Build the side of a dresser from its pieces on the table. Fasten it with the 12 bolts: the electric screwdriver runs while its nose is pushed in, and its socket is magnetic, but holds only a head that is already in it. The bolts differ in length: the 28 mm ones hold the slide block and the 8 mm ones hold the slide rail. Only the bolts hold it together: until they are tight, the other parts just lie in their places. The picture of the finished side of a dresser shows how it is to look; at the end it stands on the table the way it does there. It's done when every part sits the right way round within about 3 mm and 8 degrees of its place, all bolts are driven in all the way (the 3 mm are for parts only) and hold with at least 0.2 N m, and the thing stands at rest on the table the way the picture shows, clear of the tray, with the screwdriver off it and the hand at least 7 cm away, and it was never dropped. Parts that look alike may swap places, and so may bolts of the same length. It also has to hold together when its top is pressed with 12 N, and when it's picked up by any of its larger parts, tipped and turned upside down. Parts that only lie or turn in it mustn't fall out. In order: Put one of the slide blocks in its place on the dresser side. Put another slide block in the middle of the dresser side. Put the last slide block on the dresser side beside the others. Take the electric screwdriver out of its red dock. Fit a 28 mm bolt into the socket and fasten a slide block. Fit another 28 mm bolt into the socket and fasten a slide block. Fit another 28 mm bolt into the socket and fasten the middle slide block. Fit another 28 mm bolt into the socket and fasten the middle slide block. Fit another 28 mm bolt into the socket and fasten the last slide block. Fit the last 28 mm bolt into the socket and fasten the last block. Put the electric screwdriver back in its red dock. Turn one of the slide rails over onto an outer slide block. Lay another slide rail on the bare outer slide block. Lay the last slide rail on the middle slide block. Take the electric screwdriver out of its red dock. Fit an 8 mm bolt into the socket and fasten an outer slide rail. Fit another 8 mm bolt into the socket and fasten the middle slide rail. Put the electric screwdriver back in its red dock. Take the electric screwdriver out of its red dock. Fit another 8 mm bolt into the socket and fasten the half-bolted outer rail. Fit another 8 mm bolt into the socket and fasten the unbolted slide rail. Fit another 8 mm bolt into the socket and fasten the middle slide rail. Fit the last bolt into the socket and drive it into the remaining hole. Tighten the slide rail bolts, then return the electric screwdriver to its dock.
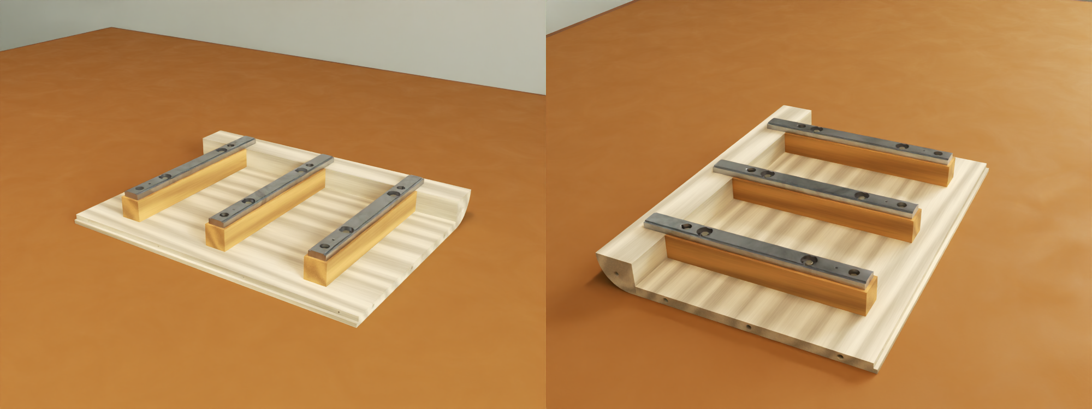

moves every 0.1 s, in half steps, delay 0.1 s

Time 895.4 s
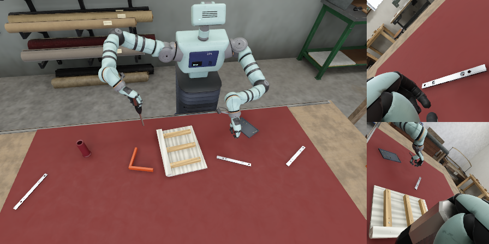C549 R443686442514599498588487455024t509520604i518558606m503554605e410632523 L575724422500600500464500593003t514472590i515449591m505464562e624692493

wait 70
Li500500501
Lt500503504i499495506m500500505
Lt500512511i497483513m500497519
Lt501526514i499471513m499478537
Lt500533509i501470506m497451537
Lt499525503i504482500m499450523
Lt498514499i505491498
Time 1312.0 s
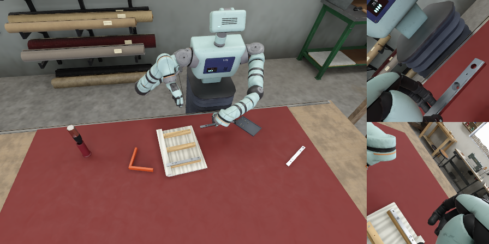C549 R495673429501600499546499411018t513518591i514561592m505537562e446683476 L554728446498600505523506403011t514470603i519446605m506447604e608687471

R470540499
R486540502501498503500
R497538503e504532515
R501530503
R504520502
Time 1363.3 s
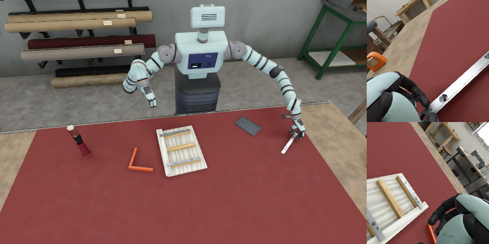C549 R463687441500600500548500412018t513518591i514561592m505537562e421699497 L677744439491599487434504575005t515473590i515448591m505462552e661693538

L483496567501496503500
L479496561502492501500
L474498552502486501500
L470500543502478501500
L464498536502472501500
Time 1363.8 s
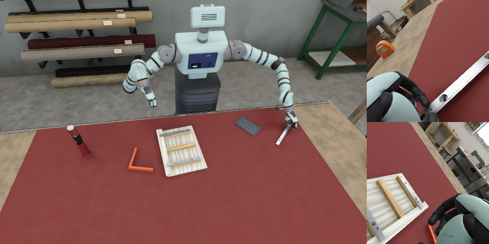C549 R463687441500600500548500412018t513518591i514561592m505537562e421699497 L672745456492599487429504570005t515473590i515448591m505462552e665688552

L462496531502468501500
L462494527503466499500
L461494522501468498500t500492497
L465496519500470500500
L469498515499474502500
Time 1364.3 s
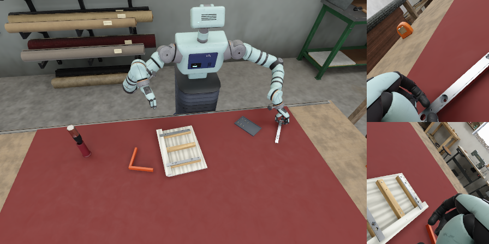C549 R463687441500600500548500412018t513518591i514561592m505537562e421699497 L662744464497599486411504546005t515473590i515448591m505462552e664692554

L475500511497480501500i501507497
L483504508495488502500
L491510505494496504500
L498508504495500502500
L501506503496500500500
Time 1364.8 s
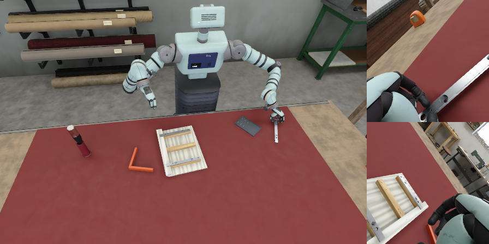C549 R463687441500600500548500412018t513518591i514561592m505537562e421699497 L657746466497598481405503532005t515473590i515448591m505462552e662697553

hold
L499500502t500495497i501505497
Lt500498499i500502499
Lt500501500i500499500
Lt500502500i500499500
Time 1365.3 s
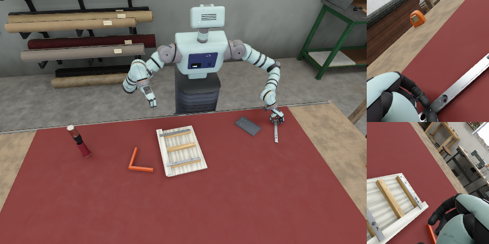C549 R463687441500600500548500412018t513518591i514561592m505537562e421699497 L657747466497598480405504532005t515472590i515448591m505462552e662697554

Lt500503500i500498500
Lt500503500i500497500
Lt499507501i499494500m500501504
Lm500500505
Lm500500505
Lt500501500m500500505
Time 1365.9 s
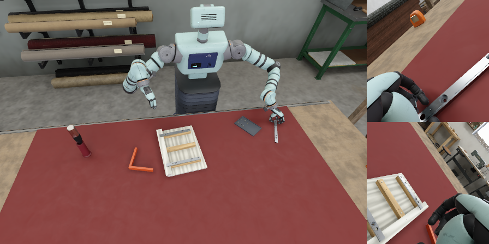C549 R463687441500600500548500412018t513518591i514561592m505537562e421699497 L657747466497598480405504532014t514479591i514442591m505463556e662697554

Lm500500504
Lm500501504
hold
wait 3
L499496502
L499490502
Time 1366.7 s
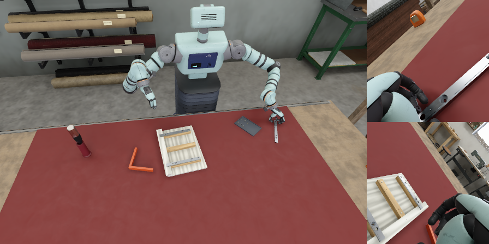C549 R463687441500600500548500412018t513518591i514561592m505537562e421699497 L657747466497598480405504532015t514480591i514441591m505464562e662697554

L501482503
L501468503
L503450503
L504434502
L500428500e512458492
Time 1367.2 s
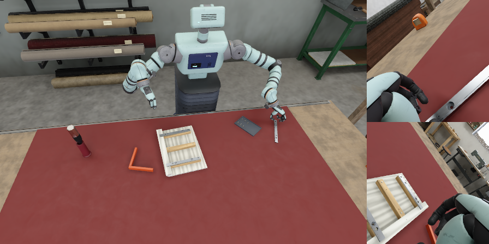C549 R463687441500600500548500412018t513518591i514561592m505537562e421699497 L658741467497598480405504532015t514480591i514441591m505464562e663694554

L498440499
L497456501
L497476501
hold
hold
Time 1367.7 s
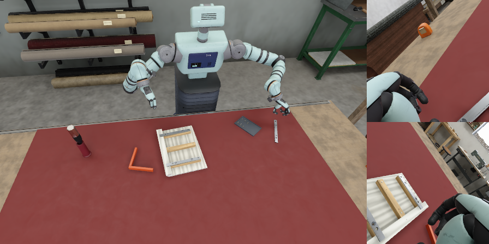C549 R463687441500600500548500412018t513518591i514561592m505537562e421699498 L657728466497598479405504532015t514480591i514441591m505464562e666686553

hold
L501496503
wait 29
B500501500
B503507500
B507519500
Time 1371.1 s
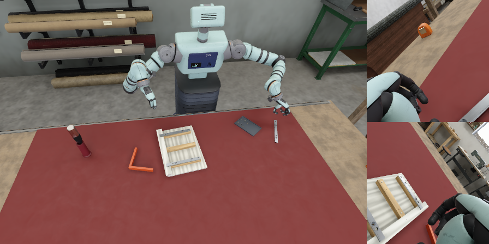C549 R463687441500600500548500412018t513518591i514561592m505537562e421699498 L657727466497598480405504532015t514480591i514441591m505464562e666686553

B512532500
B516543500
B519551501
L504500502499500502500 B520555501
B520554500
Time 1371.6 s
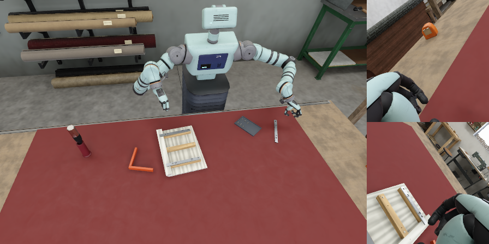C549 R487687436500600500548500412018t513518591i514561592m505537562e447699492 L681728461497598480405504532015t514480591i514441591m505464562e692686548

B519549500
B516542500
B512532500
B507519500
hold
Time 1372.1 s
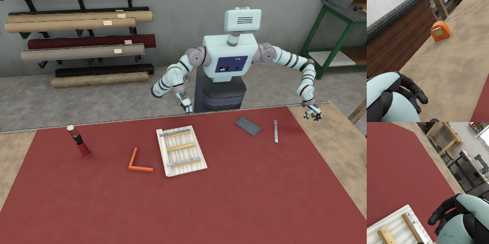C549 R510687431499600500548501412018t513518591i514561592m505537562e466699488 L704728456496598479405503532015t514480591i514441591m505464562e711686543

hold
hold
hold
hold
hold
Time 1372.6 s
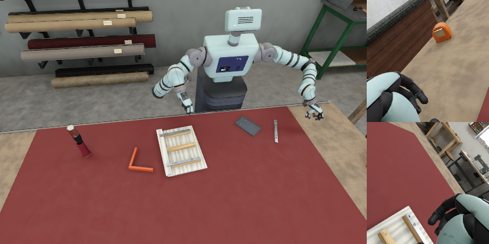C549 R510688431500600500548500412018t513518591i514561592m505537562e468699487 L704727456497598479405504532015t514480591i514441591m505464562e713686543

hold
hold
hold
hold
hold
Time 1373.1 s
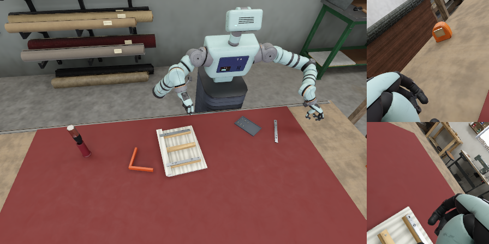C549 R510687431500600500548500412018t513518591i514561592m505537562e468699487 L705727456497598479405503532015t514480591i514441591m505464562e713686543

Ri500501501
Rt501496505i500506507m500500508
Rt501487512i501516512m499507525
Rt500477512i504523511m499530539
Rt500477507i504519505m500550533
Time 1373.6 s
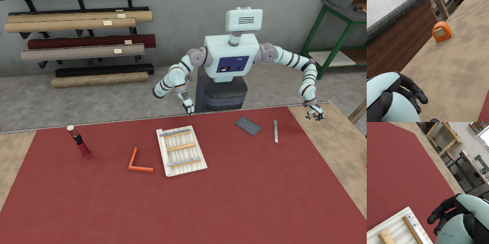C549 R510687431500600500548500412027t514513596i514568600m505537572e468699487 L705728456497598479405503532015t514480591i514441591m505464562e713686543

Rt499485501i505509501m501540517
Ri503504499m501524502
Rt499497499m501511499
Rt499498500m501507500
Ri501503499
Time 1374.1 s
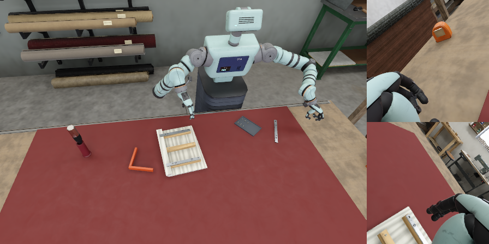C549 R510687431500600500548500412081t513491603i519586605m505586605e468699487 L705728456497598479405503532015t514480591i514441591m505464562e713686543

hold
hold
hold
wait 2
L499494502
L497488501500504500500
